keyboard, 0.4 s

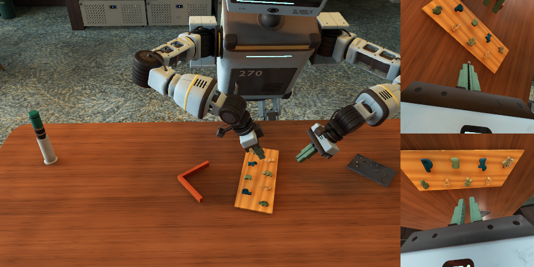R 202 779 861, 50 87 0, 0 0 100, 12. L 347 815 877, -61 80 -1, -22 -15 96, 2. Base. Camera 893, 0 63 78, 100 0 0

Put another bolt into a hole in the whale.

R> d22 f3 w11 q1 l2 L> a48 r3 s1 k8 e10 j3 x2
